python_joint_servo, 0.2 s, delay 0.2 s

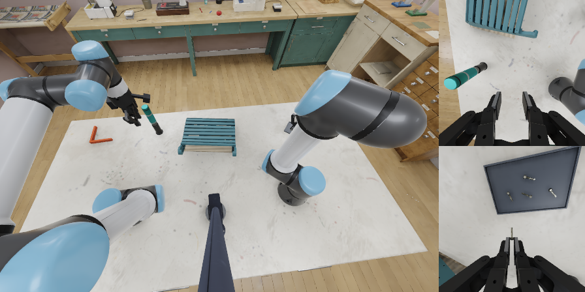R joints -43 -2 131 114 82 4, 413 -524 90, -8 26 -96, -75 -65 -11, 6. L joints -3 -25 111 87 90 93, 379 300 330, 0 0 -100, -100 -10 0, 36. Camera -94 -7 847, 49 -6 -87, -11 -99 0
right.servo_j([-0.753, -0.043, 2.279, 1.988, 1.436, 0.070])
right.gripper.move(0.006)
left.servo_j([-0.044, -0.429, 1.946, 1.513, 1.572, 1.622])
left.gripper.move(0.036)

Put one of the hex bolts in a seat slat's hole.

right.servo_j([-0.661, -0.023, 2.224, 1.699, 1.281, 0.196])
right.gripper.move(0.000)
left.servo_j([-0.045, -0.430, 1.946, 1.513, 1.571, 1.621])
